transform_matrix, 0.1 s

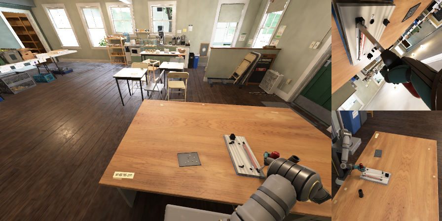R 482 -384 147, 94 -33 -10, 32 94 -11, 0, tips 31 55 86, 16 29 60, 5 29 60. Base. Camera 26 169 735, 80 11 -59, 13 -99 0
matrix: -0.130 0.322 0.938 0.482 -0.075 0.940 -0.334 -0.384 -0.989 -0.114 -0.098 0.147; gripper: 0.000; thumb: 0.031 0.055 0.086; index: 0.016 0.029 0.060; middle: 0.005 0.029 0.060
base: 0.000 0.000 0.000

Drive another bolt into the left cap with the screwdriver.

matrix: -0.134 0.322 0.937 0.481 -0.074 0.940 -0.334 -0.384 -0.988 -0.114 -0.102 0.146; thumb: 0.028 0.063 0.079; index: 0.018 0.036 0.042; middle: 0.004 0.040 0.046
